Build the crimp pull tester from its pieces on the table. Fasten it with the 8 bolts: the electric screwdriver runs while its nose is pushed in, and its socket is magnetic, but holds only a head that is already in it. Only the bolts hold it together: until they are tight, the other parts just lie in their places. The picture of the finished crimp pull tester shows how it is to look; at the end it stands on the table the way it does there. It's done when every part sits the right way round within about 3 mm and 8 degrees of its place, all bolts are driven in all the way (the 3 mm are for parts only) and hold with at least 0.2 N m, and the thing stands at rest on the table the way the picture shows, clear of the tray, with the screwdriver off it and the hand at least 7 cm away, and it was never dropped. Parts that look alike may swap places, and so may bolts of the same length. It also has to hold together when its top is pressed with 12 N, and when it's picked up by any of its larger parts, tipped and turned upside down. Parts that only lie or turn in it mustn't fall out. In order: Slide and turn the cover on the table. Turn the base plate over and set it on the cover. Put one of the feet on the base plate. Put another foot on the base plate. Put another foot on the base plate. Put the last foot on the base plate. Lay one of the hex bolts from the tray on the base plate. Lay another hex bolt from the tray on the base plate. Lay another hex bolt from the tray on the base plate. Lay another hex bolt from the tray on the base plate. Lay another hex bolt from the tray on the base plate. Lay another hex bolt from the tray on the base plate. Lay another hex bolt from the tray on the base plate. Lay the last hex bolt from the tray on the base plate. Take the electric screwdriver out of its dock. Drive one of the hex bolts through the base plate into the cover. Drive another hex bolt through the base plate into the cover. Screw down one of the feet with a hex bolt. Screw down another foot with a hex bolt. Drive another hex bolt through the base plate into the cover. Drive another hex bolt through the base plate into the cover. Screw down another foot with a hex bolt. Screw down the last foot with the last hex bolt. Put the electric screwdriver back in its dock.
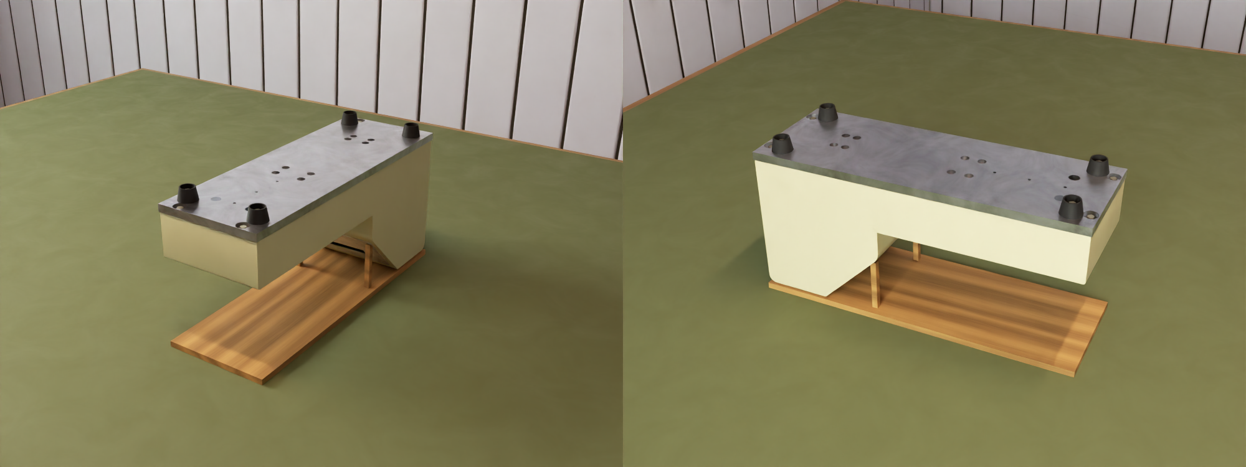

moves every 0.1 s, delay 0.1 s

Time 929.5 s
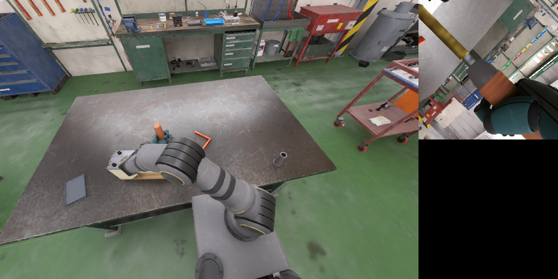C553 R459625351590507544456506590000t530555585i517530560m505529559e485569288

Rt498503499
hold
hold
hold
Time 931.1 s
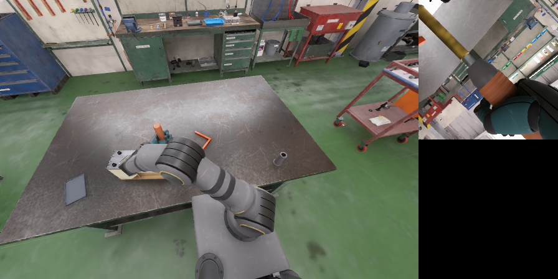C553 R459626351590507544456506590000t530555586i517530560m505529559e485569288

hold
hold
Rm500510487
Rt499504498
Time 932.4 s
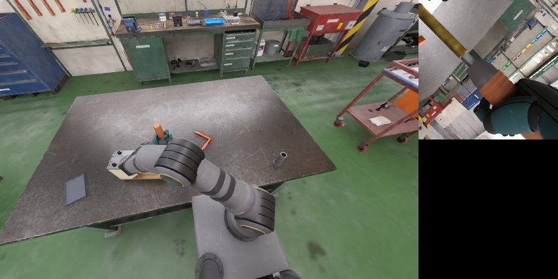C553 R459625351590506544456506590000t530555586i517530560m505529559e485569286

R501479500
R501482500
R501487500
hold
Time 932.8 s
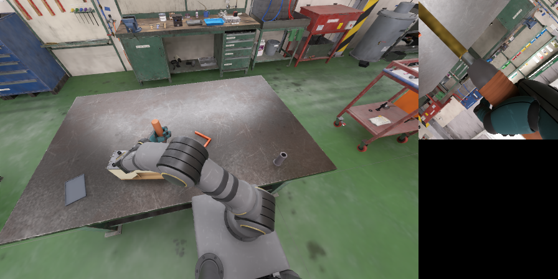C553 R459619351590506544456506590000t530555586i517530560m505529559e487566286

hold
hold
Rt498504497
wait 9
Rt498503499
hold
hold
hold
hold
hold
Rm501510488
hold
hold
hold
hold
hold
Rm500510488
hold
hold
Rm499510488
hold
hold
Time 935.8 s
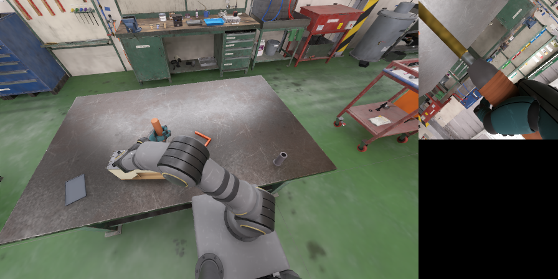C553 R459618351590506544456506590000t530555586i517530560m505529559e488565285

Rt499504498
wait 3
Rt498504497i501508486
hold
R502498502499502502500
R506497504496505505500m501511488
R510495505493509509500
R513493506491512512500
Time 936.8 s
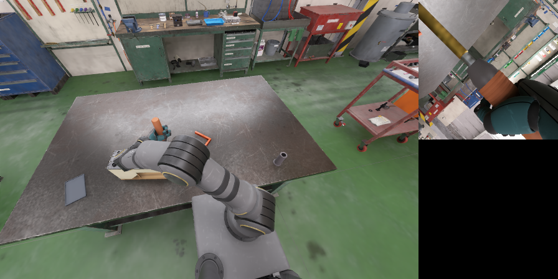C553 R462621351592511538461507592000t530555585i516530560m505529559e489568286

R515493506490514514500
R516495506490514515500
R516497506489515515500
R516500505489515515500
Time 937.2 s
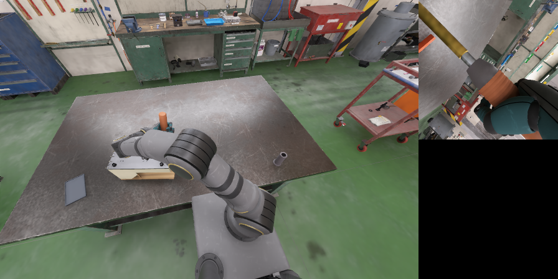C553 R465616353593526525471512595000t530555585i516530560m505529559e491563288

R515503504489515514500
R514505502489515514500
R514507501489515514500i502508485m500510488
R513509500489515515500
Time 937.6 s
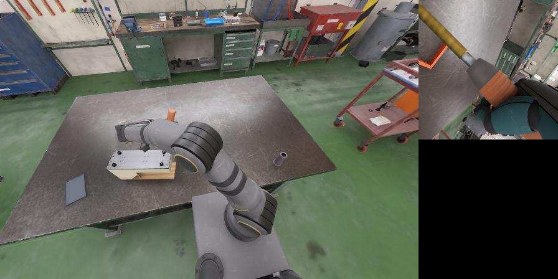C553 R469618353591542505485521597000t530555585i516530560m505529559e495561291

R513511499489515515500t498503499
R512512498490515515500
R512513497490515515500
R511513495490515515500m499510488
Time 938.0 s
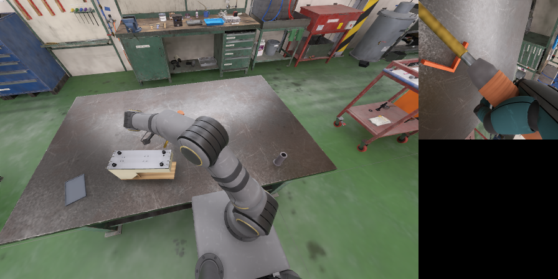C553 R473623352582555484497531595000t530555586i517530560m505529559e498561295

R510514494489514515500
R509515493489514514500
R508516492489515514500
R507517492489515514500
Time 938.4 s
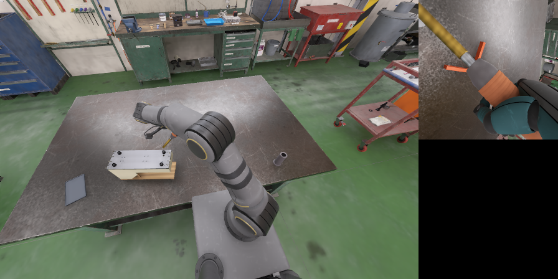C553 R476629349567564462508544589000t530555586i517530560m504529559e502560298

R507517491489515515500
R506518490490515515500
R505519490490515515500
R503522489490515514500t498503497m501510488
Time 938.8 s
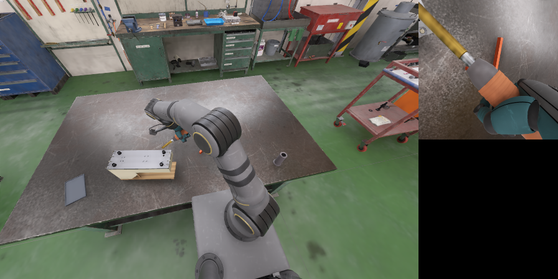C553 R477634345550568446514555582000t530555586i517530560m504529559e504559300

R502523489489515514500
R500525488489515514500
R499523488490514514500
R499519490492512512500t499503499
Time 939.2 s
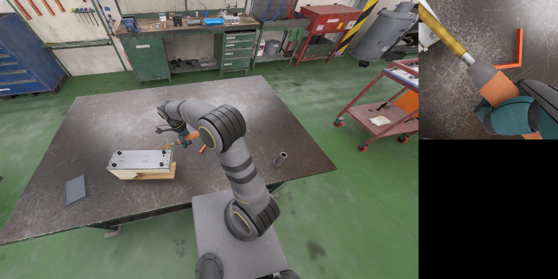C553 R476643340528565430518569571000t530555584i517530560m505529559e508559303

R499513492495509509500i501508486
hold
hold
hold
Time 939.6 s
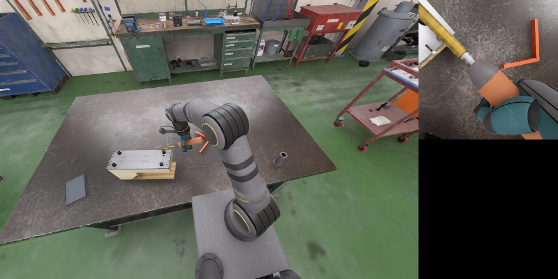C553 R475647338517564425518573566000t530555585i516530560m505529559e509559305

Rm500510488
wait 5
Ri502508486
hold
hold
Rt498504498
hold
hold
Rm499510488
hold
hold
hold
Rm500510488
hold
hold
hold
Rm501510488
hold
hold
hold
R506502499
R512506496i501508486
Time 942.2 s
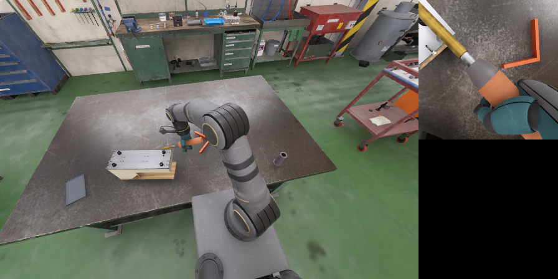C553 R476647338517564425518573566000t530555585i517530560m505529559e510559304

R519510494501501501500
R523513492
R521514493
R515513495
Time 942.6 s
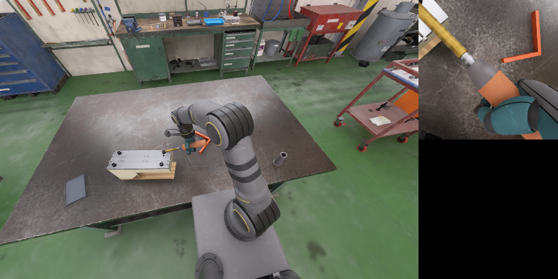C553 R482651336516564425518573566000t530555585i516530560m505529559e512557303

R508510497500500501500
hold
hold
Rm499510487
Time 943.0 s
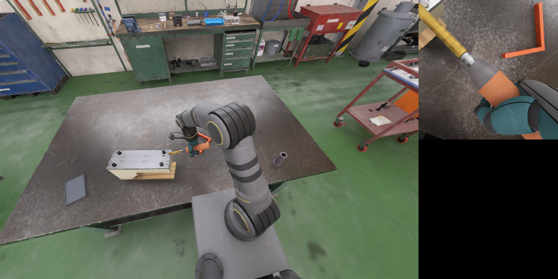C553 R484654335515564425517573566000t530555585i516530560m505529559e512557304

Rt499504498
Ri502508486
R501499501
R501500501
R501501501
R501502500m501510488
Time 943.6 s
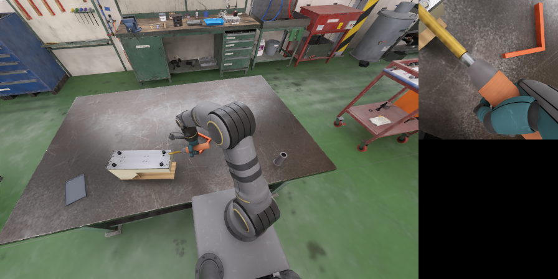C553 R484654335515564425517573566000t530555586i517530560m504529559e512558304

R501502500
R501502500
R500502500
R500502500
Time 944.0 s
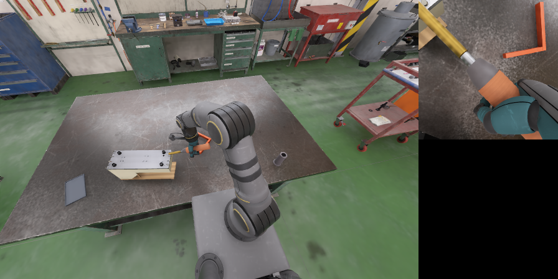C553 R484655335515564425517573566000t530555586i517530560m505529559e512558304

R501499500
hold
hold
Rt498504497
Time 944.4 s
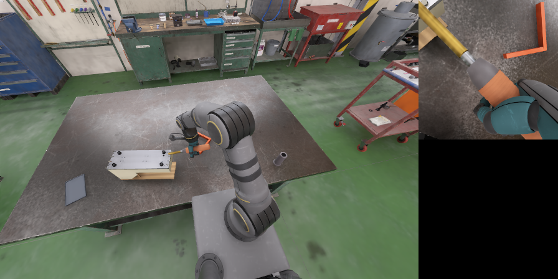C553 R484655335515564425517573566000t530555586i517530560m505529559e512558304

hold
R500499501
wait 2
Rm499510488
R501499500
R503495500
R505492500
R509493500t498503499m500510488
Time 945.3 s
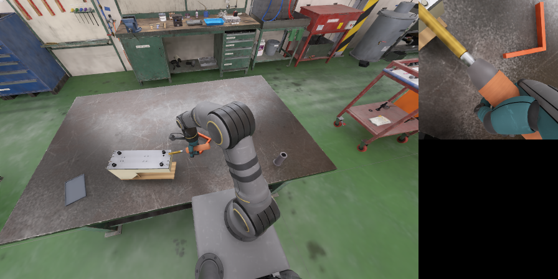C553 R484655335515564425517573566000t530555585i517530560m504529559e512558304

R512496498
R511501494
R508504491
R504504492m501510488
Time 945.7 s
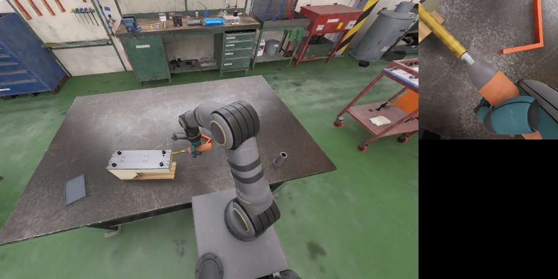C553 R487654333515564425517573566000t530555586i517530560m504529559e514556302

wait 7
Rm500510488
hold
Rt498504498
hold
hold
hold
hold
Rt498504497
R499499500m499510488
hold
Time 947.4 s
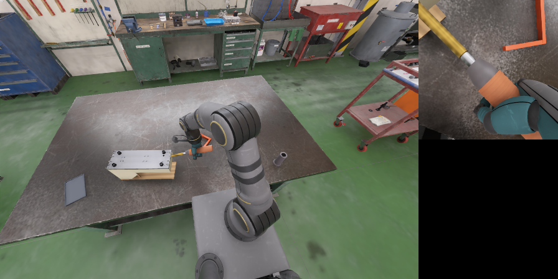C553 R488655332515564425517573566000t530555586i517530560m505529559e514556302

R498500500
hold
hold
R500501501
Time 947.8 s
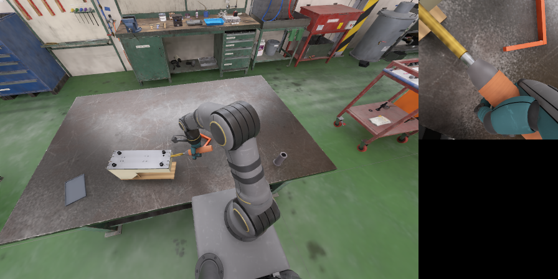C553 R487655332515564425517573566000t530555585i517530560m504529559e514556302

hold
R500502501m501510488
hold
R500501500
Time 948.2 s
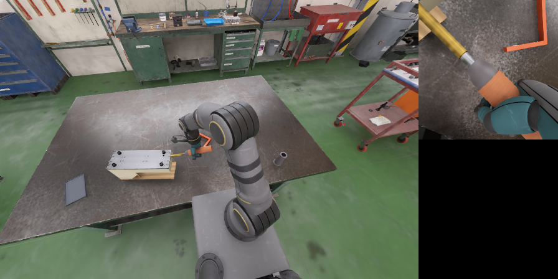C553 R487656332515564425517573566000t530555585i517530560m504529559e513556302

hold
Rt499503499
hold
hold
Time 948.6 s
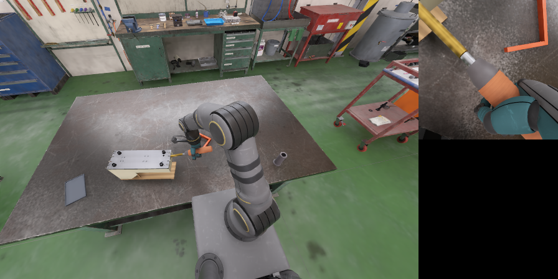C553 R487656332515564425517573566000t530555585i517530560m505529559e513556303

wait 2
Ri501509487
R500500501
R501505501500500504500
R501511501500500509500
R502515500500500513500t498504497
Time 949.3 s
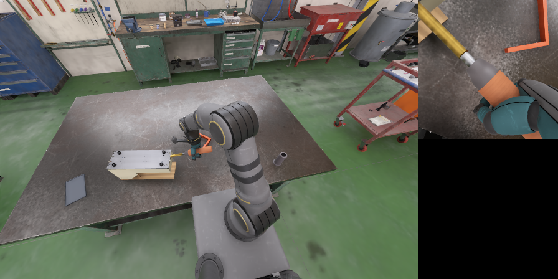C553 R487657332514564425515574566000t530555586i516530560m505529559e513556303

R501517501501500515500m500510487
R500517500501500516500
R499517501501500515500
R499512500
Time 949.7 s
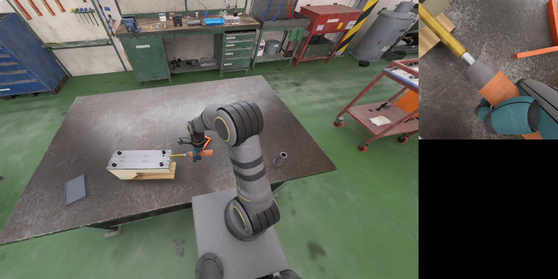C553 R486663332503566425503575566000t530555585i516530560m505529559e516557305

R500506501i502508486
R500501501500500502500
R499499501
hold
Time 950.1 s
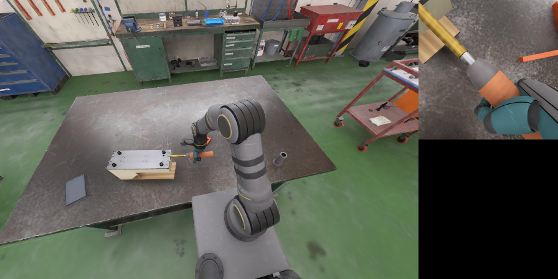C553 R486665332498566424497575566000t530555585i516530560m505529559e518557307

hold
R500499500
Rt498503499
hold
hold
hold
hold
hold
Rt499503498
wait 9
Rt498504498
hold
hold
hold
hold
Rt499504497m499510488
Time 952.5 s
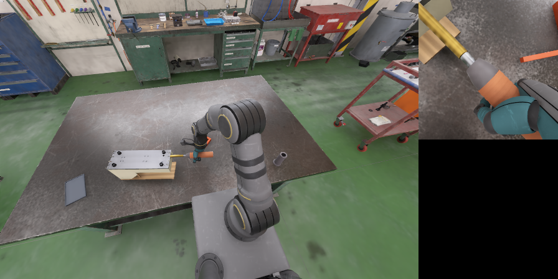C553 R486665332498565424497576565000t530555585i516530560m504529559e518557307

hold
Ri502508486
hold
Rm500510488
hold
Rm501510488
Rt498503498
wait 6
R501497500
R504487500500501499500
R506477498499502499500t498503499
R507471493495507497500
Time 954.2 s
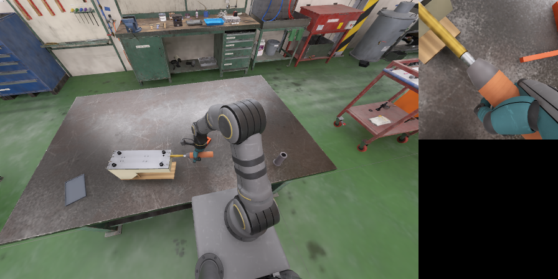C553 R486664332498565424497576565000t530555585i517530560m505529559e519557306

R505471488491512496500
R502476485488516494500
R498480484487518493500
R495484484486518493500
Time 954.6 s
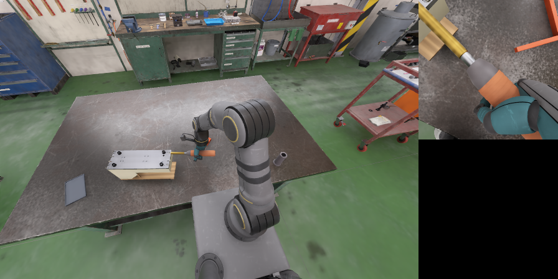C553 R487655328492560420508580559000t530555586i517530560m505529559e521554302

R493484485486518493500
R492484487486518493500
R492482488486518493500
R491482490486518493500
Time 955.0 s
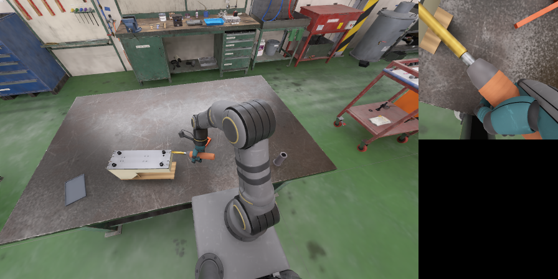C553 R485650323479548415525587543000t530555586i517530560m505529559e520553301

R490482491486518494500
R489482492486518494500t499504498
R488482493486518494500
R486482494486518493500i501508485
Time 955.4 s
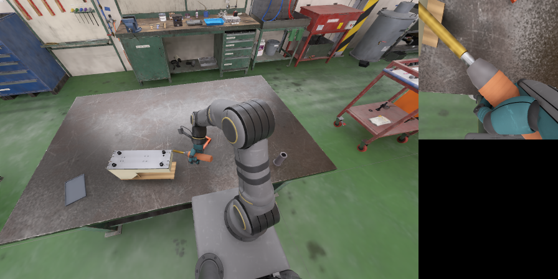C553 R481644320465536414539590522000t530555586i517530560m505529559e520553301

R485482495486518493500
R485482497487518493500
R485482499487518494500
R484482501487518494500
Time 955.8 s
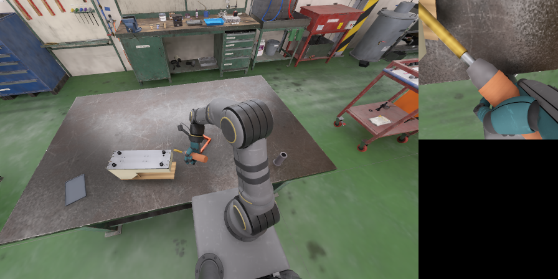C553 R475638318450527418548588499000t531555586i516530560m505529559e519554302

R483481503486518494500
R483482506486518493500m499510488
R483483508486518493500
R483484510486518493500
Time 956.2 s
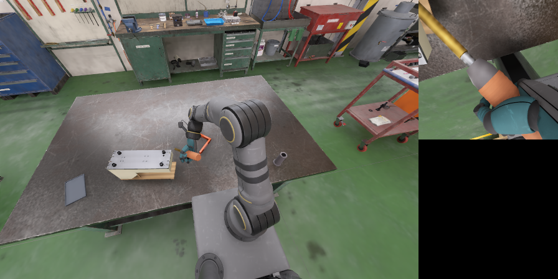C553 R468631319434518427552581473000t531555586i516530560m504529559e519555303

R483484511486518494500i502508486
R482485512486519494500
R482485513487519494500t498504497m500510488
R483486515487518493500
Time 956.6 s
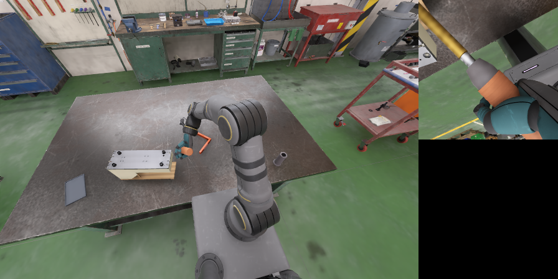C553 R461626323421513440550571450000t530555586i517530560m504529559e518556305

R483487517487518493500m501510488
R484488519486518493500
R484489520486518493500
R485490521486518493500
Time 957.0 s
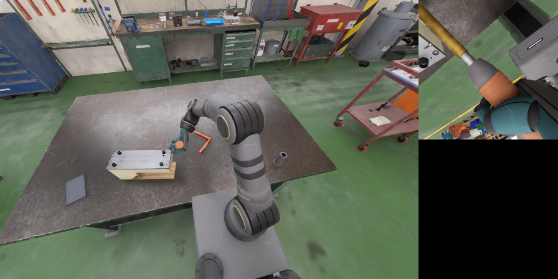C553 R456622328413512453544559433000t530555585i517530560m505529559e517558307

R485491522487519493500
R486492523487519493500
R487493525487519494500t498503499
R489495526486518494500
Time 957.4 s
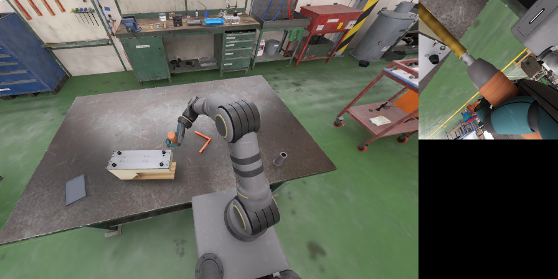C553 R450619336406514470533545417000t530555585i517530560m505529559e517560309

R490496526487518494500
R492497523489515494500
R494498518491512495500
R497498511
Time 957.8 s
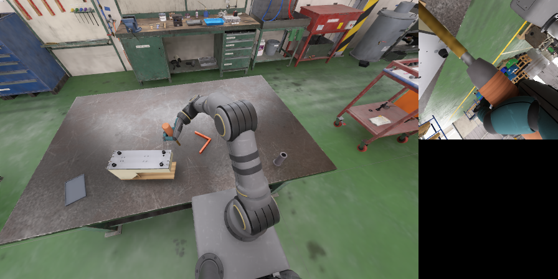C553 R446618345402517487518529406000t530555586i517530560m505529559e516562312

R499499505497504499500
R501499502
hold
hold
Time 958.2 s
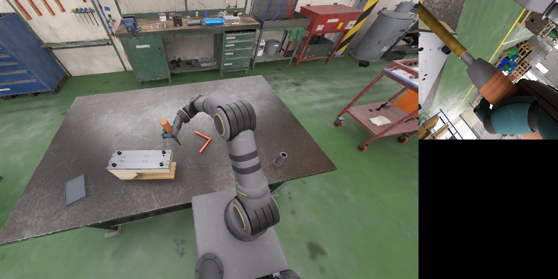C553 R445618348402519492513524404000t530555586i517530560m505529559e516563313

R501499500500500499500m499510488
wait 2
Rt498503498
hold
Rm500510488
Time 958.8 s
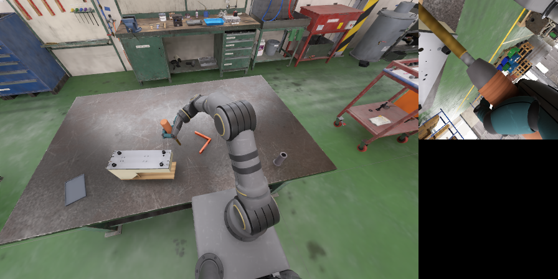C553 R445618348402519492512524404000t530555586i517530560m504529559e516563313

hold
hold
hold
Rm501510488
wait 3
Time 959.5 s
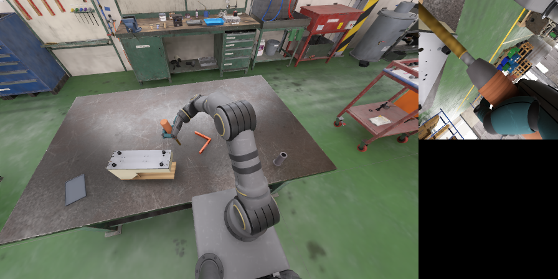C553 R445618348402519492512524404000t530555585i517530560m505529559e516563313

hold
hold
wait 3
Rm500510488
hold
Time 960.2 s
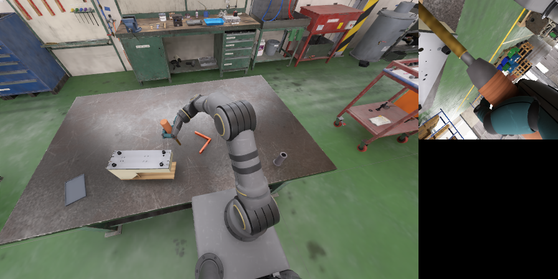C553 R445618348402519492512524404000t530555585i517530560m505529559e516563313

hold
Rt499504498
hold
Rm499510488
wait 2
Ri501509487
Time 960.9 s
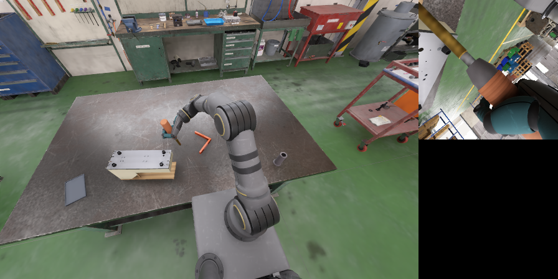C553 R445618348402519492512524404000t531555586i517530560m504529559e516563313

hold
Rm500510488
R495499497
R485499494t498504497
R474499489m501510488
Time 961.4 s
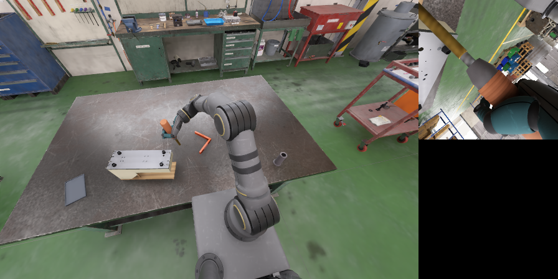C553 R444618348402519492512524404000t530555586i516530560m504529559e516563313

R466500486
R462499485
R461499484t498503498
R464500486i502508486
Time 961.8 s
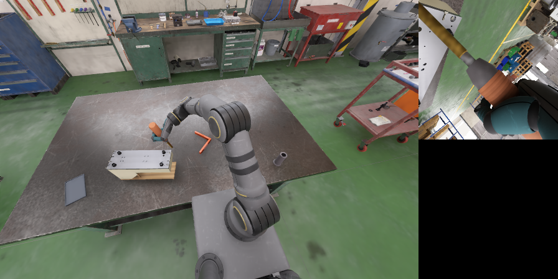C553 R433619343402519492513524404000t530555585i516530560m505529559e513564312

R471502489
R480503493
Rt499503499
hold
